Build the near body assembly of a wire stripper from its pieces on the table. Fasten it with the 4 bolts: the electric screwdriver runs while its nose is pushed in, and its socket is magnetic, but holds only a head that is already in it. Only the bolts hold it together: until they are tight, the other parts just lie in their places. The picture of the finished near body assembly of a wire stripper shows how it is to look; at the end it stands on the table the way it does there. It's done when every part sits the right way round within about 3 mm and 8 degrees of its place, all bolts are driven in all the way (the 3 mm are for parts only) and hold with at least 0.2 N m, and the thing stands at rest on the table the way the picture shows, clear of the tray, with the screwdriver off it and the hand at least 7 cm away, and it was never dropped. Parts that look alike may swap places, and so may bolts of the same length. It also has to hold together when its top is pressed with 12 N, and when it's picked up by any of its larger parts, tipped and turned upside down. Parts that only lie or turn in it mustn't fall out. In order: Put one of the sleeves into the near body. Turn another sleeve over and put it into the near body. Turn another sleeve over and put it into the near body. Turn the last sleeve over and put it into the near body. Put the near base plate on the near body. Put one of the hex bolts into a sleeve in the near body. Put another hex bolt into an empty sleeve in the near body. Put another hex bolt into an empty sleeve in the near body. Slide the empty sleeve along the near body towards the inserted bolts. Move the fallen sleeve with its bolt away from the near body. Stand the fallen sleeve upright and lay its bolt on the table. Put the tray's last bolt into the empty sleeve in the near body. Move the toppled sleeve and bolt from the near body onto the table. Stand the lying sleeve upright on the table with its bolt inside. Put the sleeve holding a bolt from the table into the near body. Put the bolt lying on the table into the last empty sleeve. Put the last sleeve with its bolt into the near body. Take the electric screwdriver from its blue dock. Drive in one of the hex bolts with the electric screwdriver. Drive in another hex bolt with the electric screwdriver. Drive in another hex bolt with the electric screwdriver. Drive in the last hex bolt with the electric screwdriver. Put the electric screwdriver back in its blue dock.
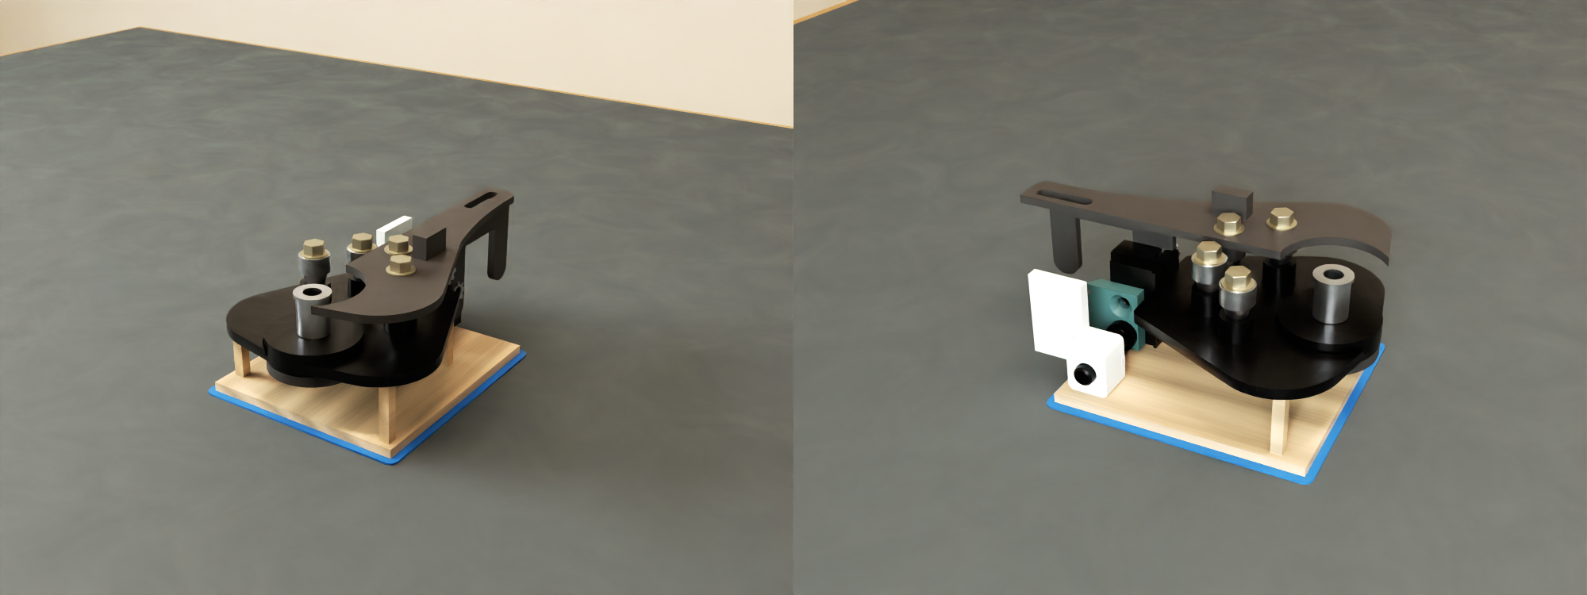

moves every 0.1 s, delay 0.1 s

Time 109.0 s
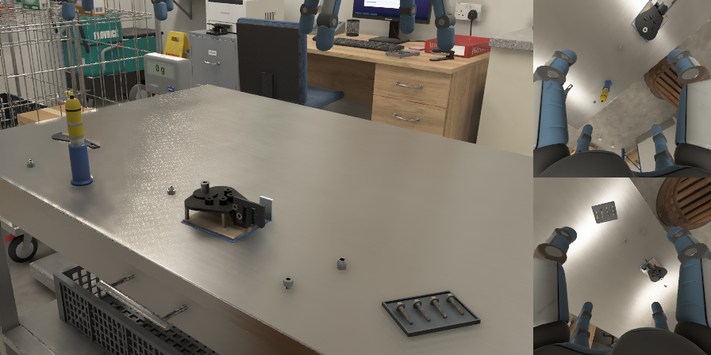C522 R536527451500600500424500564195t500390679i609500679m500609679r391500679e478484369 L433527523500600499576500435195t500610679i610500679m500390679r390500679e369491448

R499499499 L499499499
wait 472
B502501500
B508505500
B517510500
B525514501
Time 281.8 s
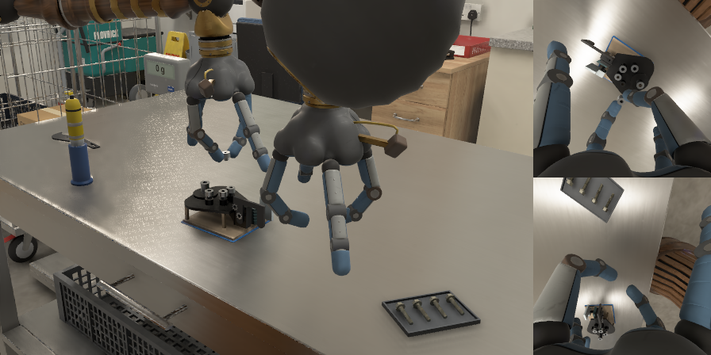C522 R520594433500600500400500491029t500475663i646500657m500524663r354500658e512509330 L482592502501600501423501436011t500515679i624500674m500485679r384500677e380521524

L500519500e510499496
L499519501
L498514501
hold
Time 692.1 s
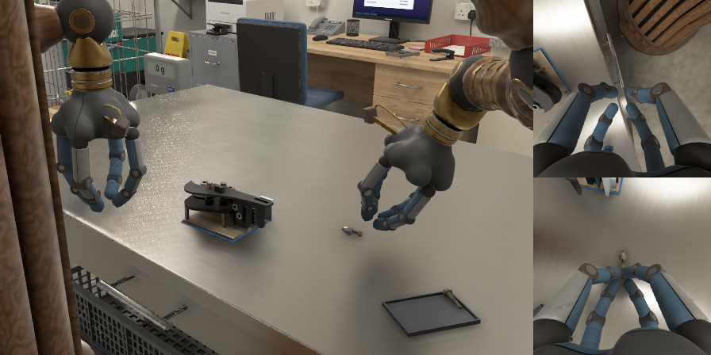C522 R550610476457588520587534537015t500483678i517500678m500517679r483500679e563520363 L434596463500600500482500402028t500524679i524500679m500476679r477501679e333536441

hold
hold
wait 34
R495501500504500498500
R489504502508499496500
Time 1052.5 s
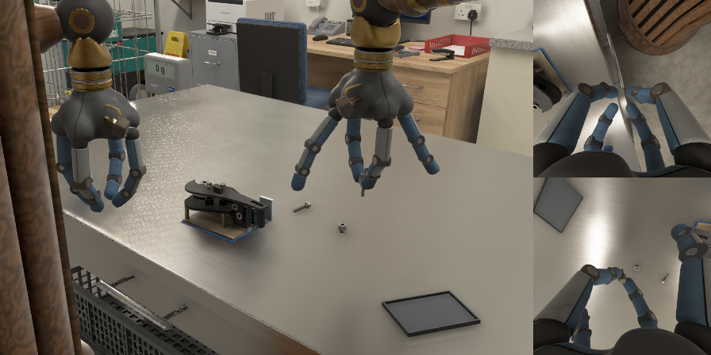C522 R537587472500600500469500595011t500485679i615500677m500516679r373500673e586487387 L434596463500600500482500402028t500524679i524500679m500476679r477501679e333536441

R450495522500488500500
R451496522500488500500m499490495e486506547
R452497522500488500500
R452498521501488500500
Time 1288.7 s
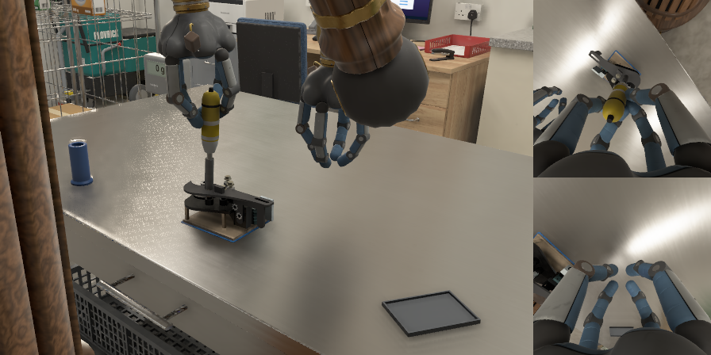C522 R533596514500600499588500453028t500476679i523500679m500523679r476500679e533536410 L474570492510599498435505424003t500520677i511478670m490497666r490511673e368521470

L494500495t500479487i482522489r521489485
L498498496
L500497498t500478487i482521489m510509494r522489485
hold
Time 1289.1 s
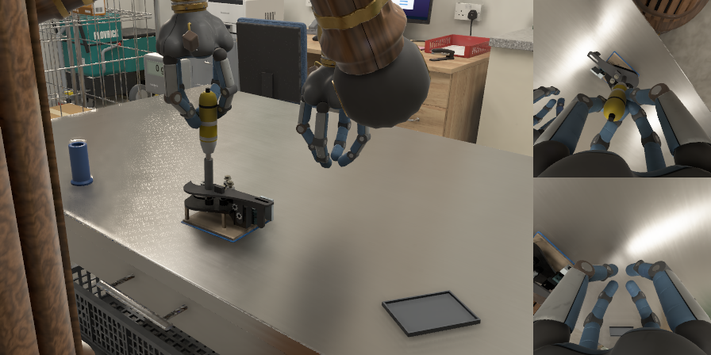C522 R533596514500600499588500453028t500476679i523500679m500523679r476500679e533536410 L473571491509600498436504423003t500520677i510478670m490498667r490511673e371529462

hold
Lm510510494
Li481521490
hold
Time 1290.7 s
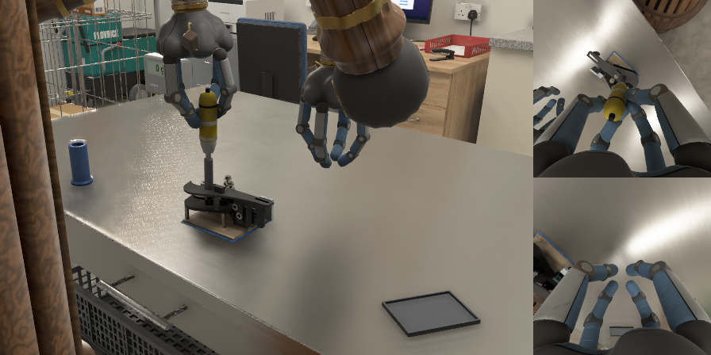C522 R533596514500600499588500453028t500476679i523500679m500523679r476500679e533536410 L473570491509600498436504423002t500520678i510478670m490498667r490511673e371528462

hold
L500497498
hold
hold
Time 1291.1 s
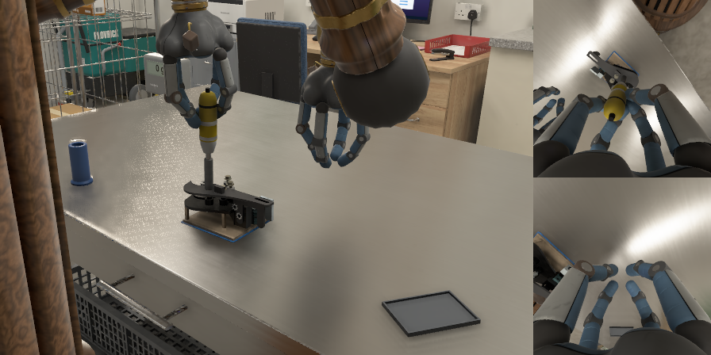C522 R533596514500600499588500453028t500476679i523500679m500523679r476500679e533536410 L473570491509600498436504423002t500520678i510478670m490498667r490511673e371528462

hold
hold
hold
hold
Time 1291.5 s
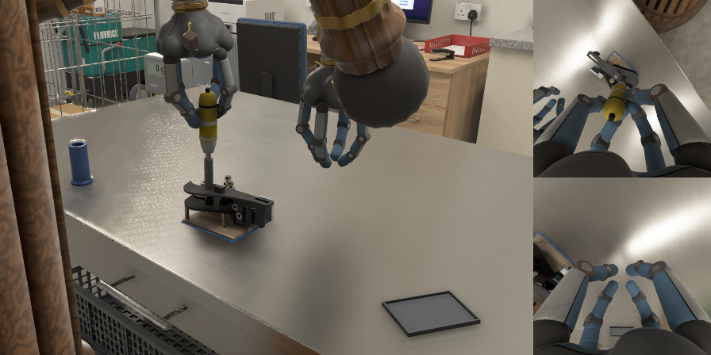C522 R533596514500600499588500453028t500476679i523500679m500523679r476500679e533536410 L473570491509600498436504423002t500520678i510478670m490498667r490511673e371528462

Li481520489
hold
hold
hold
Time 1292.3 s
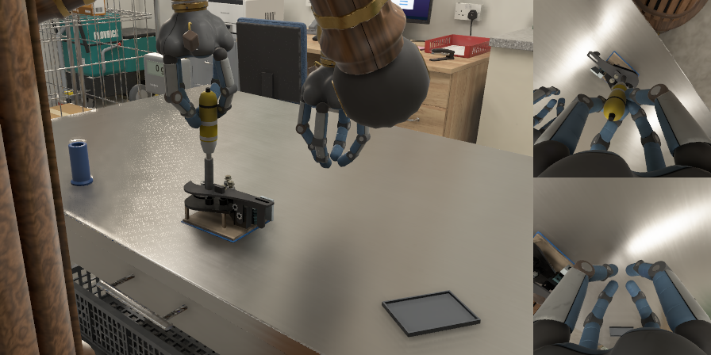C522 R533596514500600499588500453028t500476679i523500679m500523679r476500679e533536410 L473570491509600498436504423002t500520678i510478670m490498667r490511673e371528462

hold
hold
hold
hold
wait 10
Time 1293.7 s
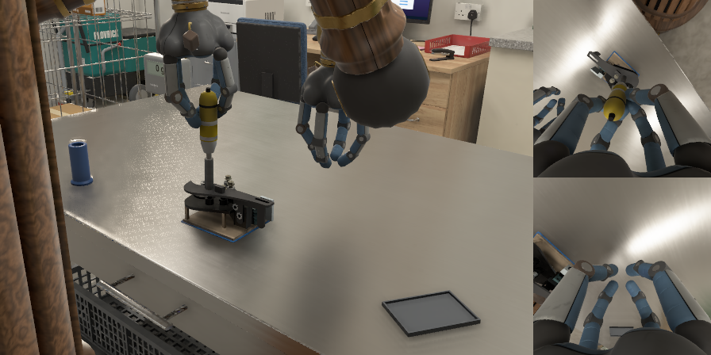C522 R533596514500600499588500453028t500476679i523500679m500523679r476500679e533536410 L473570491509600498436504423002t500520678i510478670m490498667r490511673e371528462

hold
hold
hold
hold
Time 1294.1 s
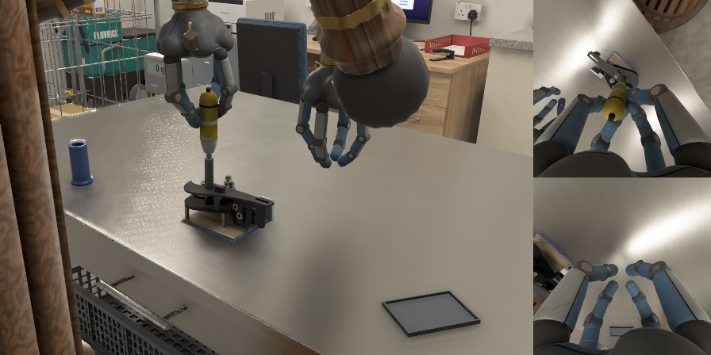C522 R533596514500600499588500453028t500476679i523500679m500523679r476500679e533536410 L473570491509600498436504423002t500520678i510478670m490498667r490511673e371528462

hold
hold
hold
hold
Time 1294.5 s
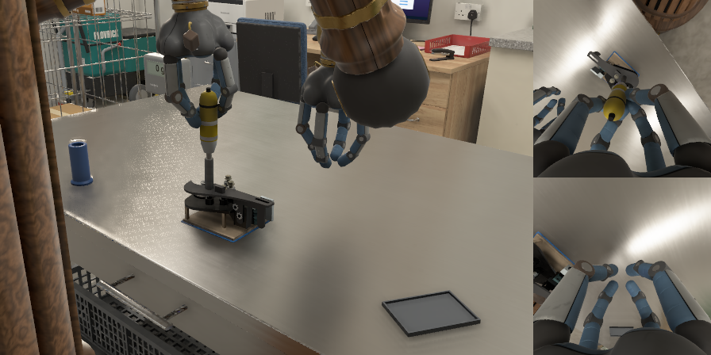C522 R533596514500600499588500453028t500476679i523500679m500523679r476500679e533536410 L473570491509600498436504423002t500520678i510478670m490498667r490511673e371528462

hold
Li481519489
hold
hold
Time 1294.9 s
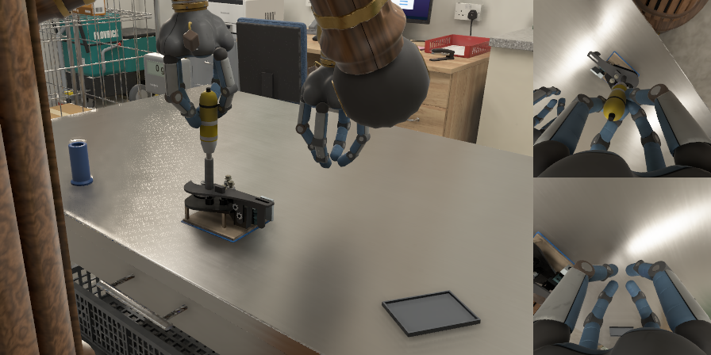C522 R533596514500600499588500453028t500476679i523500679m500523679r476500679e533536410 L473570491509600498436504423002t500520678i510478670m490498667r490511673e371528462

hold
hold
hold
hold
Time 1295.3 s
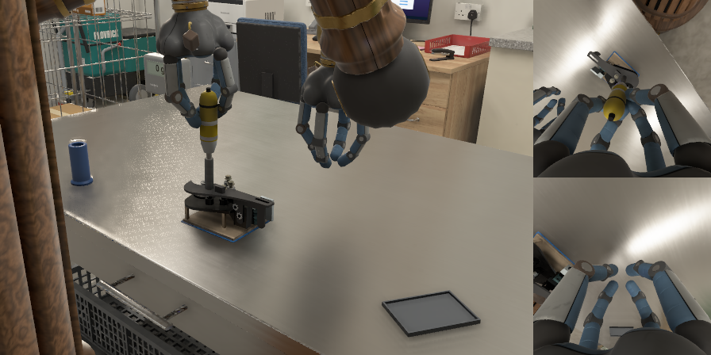C522 R533596514500600499588500453028t500476679i523500679m500523679r476500679e533536410 L473570491509600498436504423002t500520678i510478670m490498667r490511673e371528462

hold
hold
hold
hold
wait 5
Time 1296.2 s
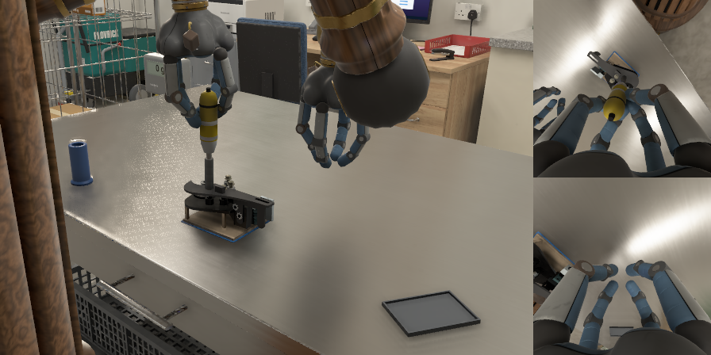C522 R533596514500600499588500453028t500476679i523500679m500523679r476500679e533536410 L473570491509600498436504423002t500520678i510478670m490498667r490511673e371528462

hold
hold
hold
hold
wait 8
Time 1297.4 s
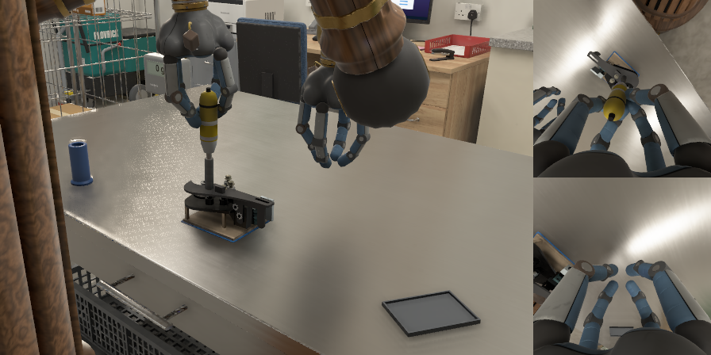C522 R533596514500600499588500453028t500476679i523500679m500523679r476500679e533536410 L473570491509600498436504423002t500520678i510478670m490498667r490511673e371528462

hold
hold
hold
hold
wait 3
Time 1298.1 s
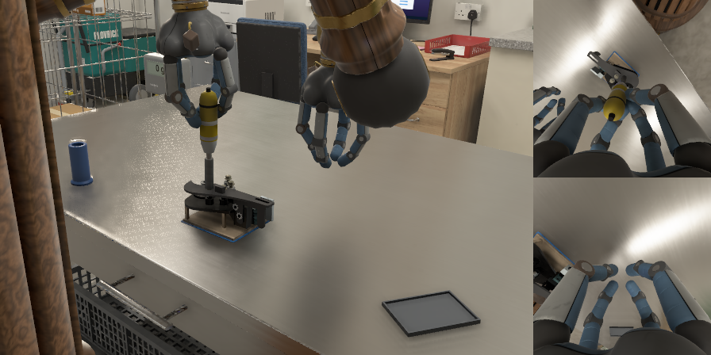C522 R533596514500600499588500453028t500476679i523500679m500523679r476500679e533536410 L473570491509600498436504423002t500520678i510478670m490498667r490511673e371528462

hold
hold
Li481518489
hold
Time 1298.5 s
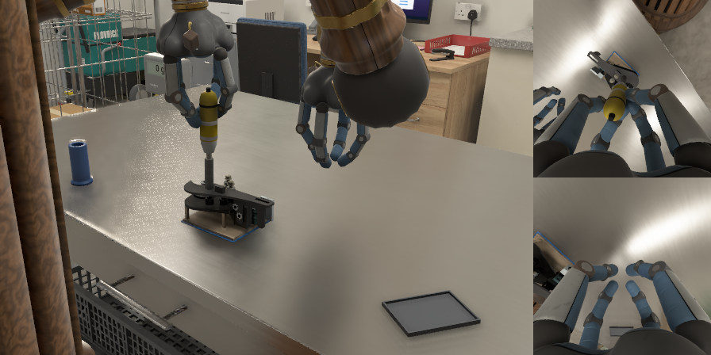C522 R533596514500600499588500453028t500476679i523500679m500523679r476500679e533536410 L473570491509600498436504423002t500520678i510478670m490498667r490511673e371528462

hold
hold
hold
hold
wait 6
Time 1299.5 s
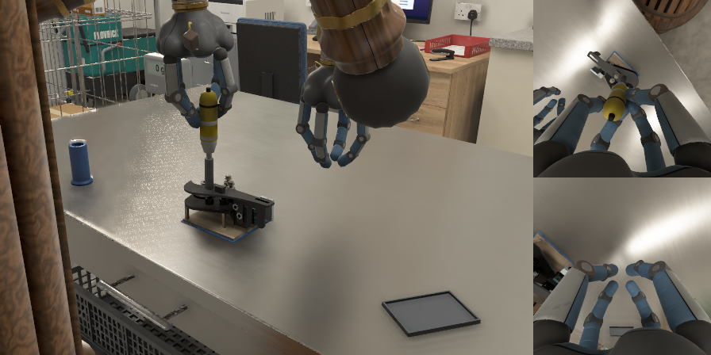C522 R533596514500600499588500453028t500476679i523500679m500523679r476500679e533536410 L473570491509600498436504423002t500520678i510478670m490498667r490511673e371528462

hold
L499498499
L499499500
L498500501
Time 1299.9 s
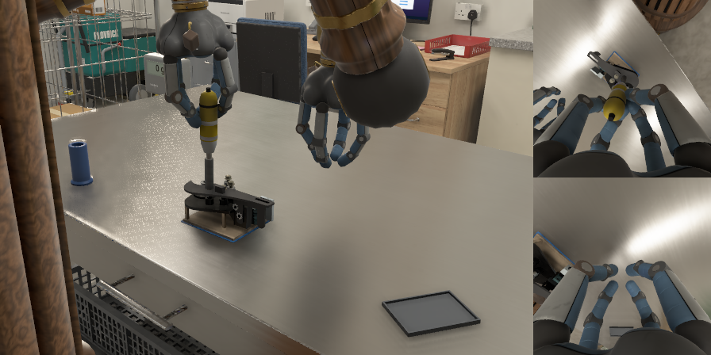C522 R533596514500600499588500453028t500476679i523500679m500523679r476500679e533536410 L473570491509600498436504423002t500520678i510478670m490498667r490511673e371528462

L498501501t500481489i484513491m504509494r519495487
Lt500493496i494504497m503503498r508496496
L499500499t500501500i501500500m500499500r499500500
Lt500501500
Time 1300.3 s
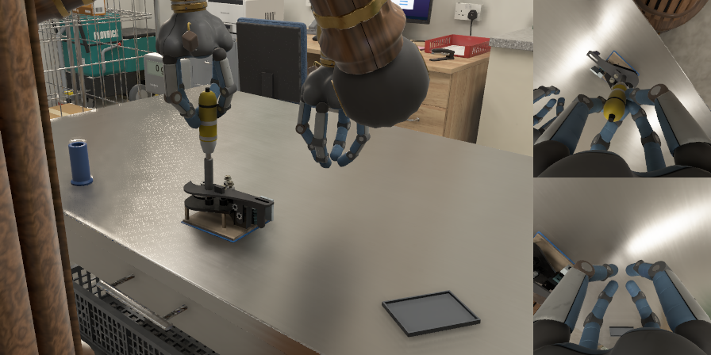C522 R533596514500600499588500453028t500476679i523500679m500523679r476500679e533536410 L473570492509600498436504424003t500521678i510476670m490497667r490511674e371528462

Lt500501499i502502500m501498500r499499499
Lt500502499i503502500m501498500r499499499
Lt500504499i507504502m502492502r494498500
Lt500510500i519511506m503480507r484496503
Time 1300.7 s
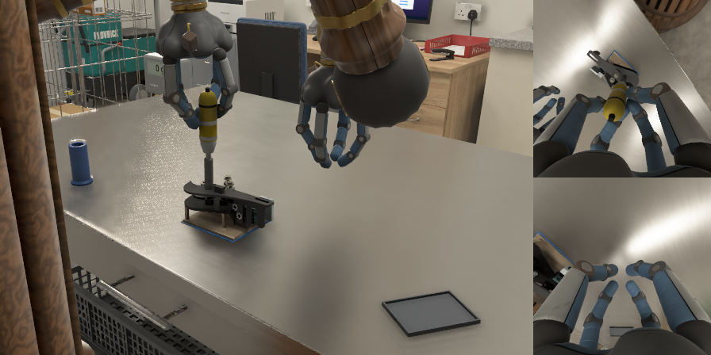C522 R533596514500600499588500453028t500476679i523500679m500523679r476500679e533536410 L473571492509600498436505423009t500524678i512476669m489495667r487512674e371529462

Lt500509501i525519509m507474510r482493504
Lt500507501i526519508m509475509r485492504
Li519520506m507486506r491493503
Li503508502
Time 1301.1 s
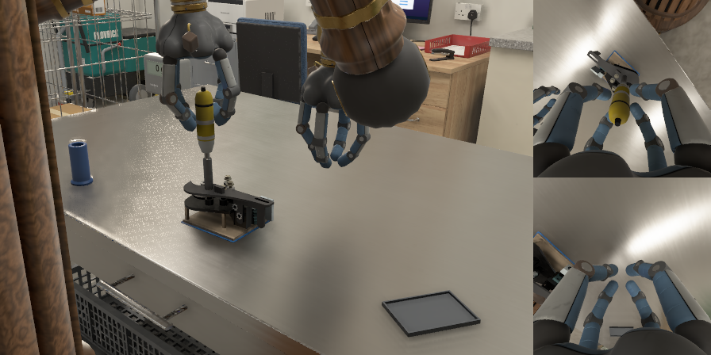C522 R533596514500600499588500453028t500476679i523500679m500523679r476500679e533536410 L473571492509600498436505423044t500533679i537496678m497469677r469504678e371529462

Li495502500r498498501
L499497499501500502500i492497499m501500500r499499500
L500495499501500503500r499499500
L502495499501500504500
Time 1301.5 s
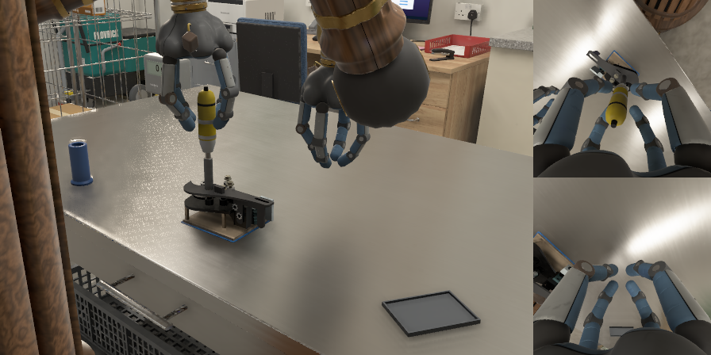C522 R533596514500600499588500453028t500476679i523500679m500523679r476500679e533536410 L473570492508600499436504424048t500534679i536500679m500466679r467501679e372528463

L502495499501500504500i499500500
L502495498501500504500e509489512
L501494499501500504500
Le505490510
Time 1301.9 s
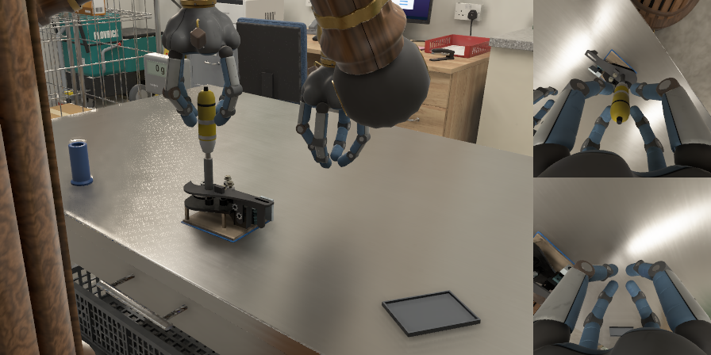C522 R533596514500600499588500453028t500476679i523500679m500523679r476500679e533536410 L474568492501600500436501424048t500534679i534500679m500466679r466500679e376524467

L499498499
hold
hold
hold
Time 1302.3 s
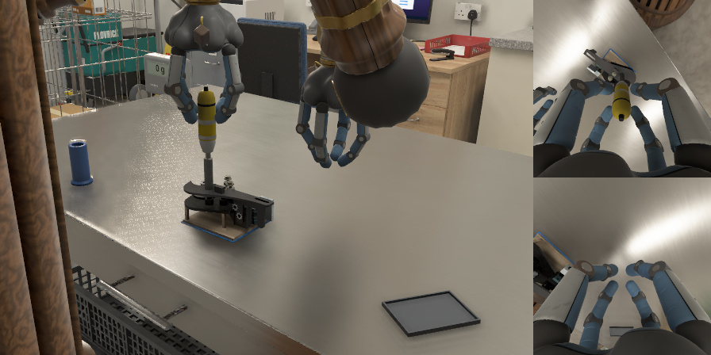C522 R533596514500600499588500453028t500476679i523500679m500523679r476500679e533536410 L474568492500600500435500424048t500534679i534500679m500466679r466500679e376523468

hold
hold
hold
hold
L499499499
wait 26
Le500496504
L499499498t500497500i497500500m500503500r503500500
Lt500495500i495500500m500504500r505500500e500496505
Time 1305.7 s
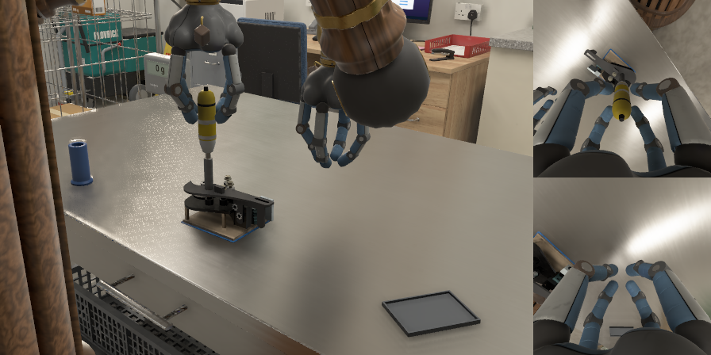C522 R533596514500600499588500453028t500476679i523500679m500523679r476500679e533536410 L474567491500600500436500424047t500534679i534500679m500466679r466500679e375522469

L499500498i495500500m500504500
Lt500495500i495500500m500505500r505500500
Lt500495500i495500500m500505500r505500500
Lt500495500i495500500m500505500r505500500
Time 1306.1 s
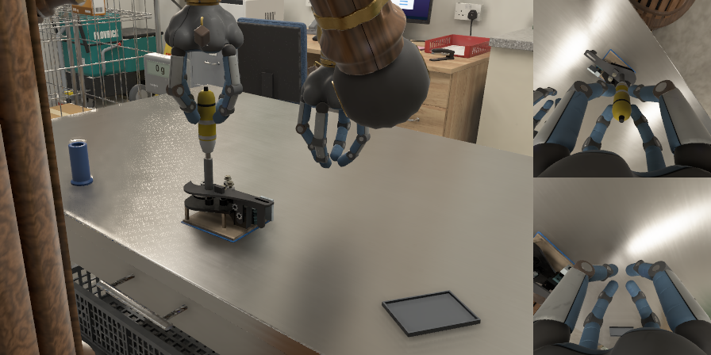C522 R533596514500600499588500453028t500476679i523500679m500523679r476500679e533536410 L474568491500600500435500424035t500527679i528500679m500472679r472500679e375522470

Lt500495500i495500500m500505500r505500500
Lt500495500i495500500m500505500r505500500
Lt500500499i499500500m500505500r505500500
Lt500495497i492500496m500507496r507500496
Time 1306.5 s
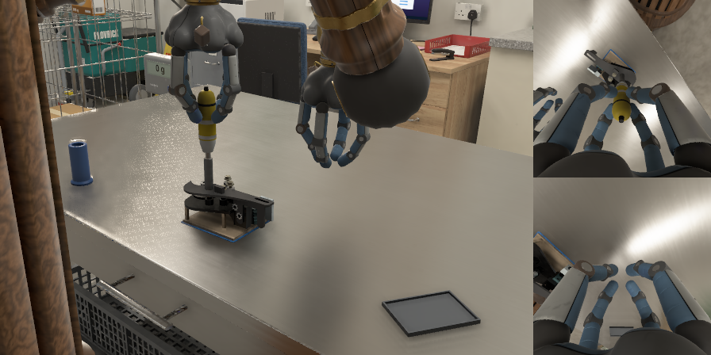C522 R533596514500600499588500453028t500476679i523500679m500523679r476500679e533536410 L474568491500600500435500424028t500524679i525500680m500475680r476500680e375522470

Lt500486492i479500488m500520488r520500488
Lt500477487i468500480m500530480r530499480
Lt500476486i466500478m500532479r532499479
hold
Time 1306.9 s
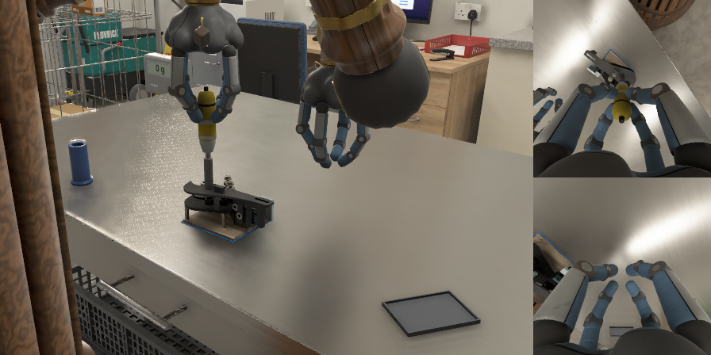C522 R533596514500600499588500453028t500476679i523500679m500523679r476500679e533536410 L474568491500600500435500424025t500522678i523499678m499477678r478500678e375522469

Lt500478487
Li468502479m502532479r532499479
hold
hold
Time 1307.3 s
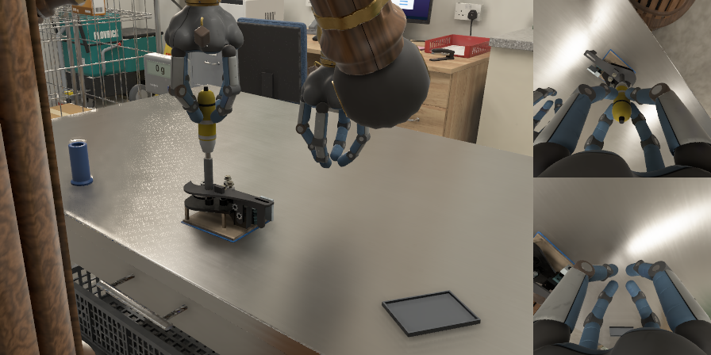C522 R533596514500600499588500453028t500476679i523500679m500523679r476500679e533536410 L474568491500600500435500424024t500522678i522499678m499477678r478501678e375522469

hold
L498501499
L498504499i468503479
L499506499
